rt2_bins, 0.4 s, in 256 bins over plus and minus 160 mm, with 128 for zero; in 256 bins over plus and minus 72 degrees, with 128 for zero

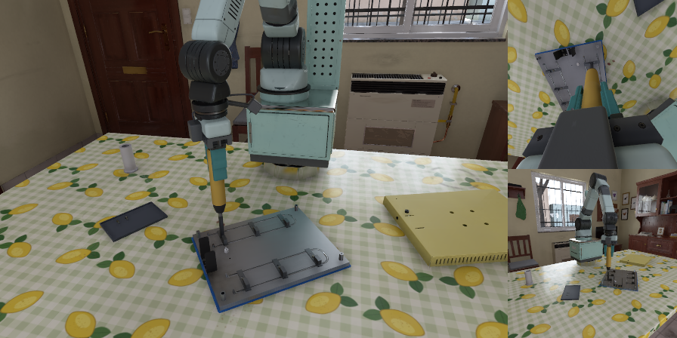R 422 -96 955, 0 0 -100, -80 -60 0, 32. Camera 1001 154 1282, -85 -25 -46, -26 96 -4

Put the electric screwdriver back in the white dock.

0 129 114 148 128 128 121 255
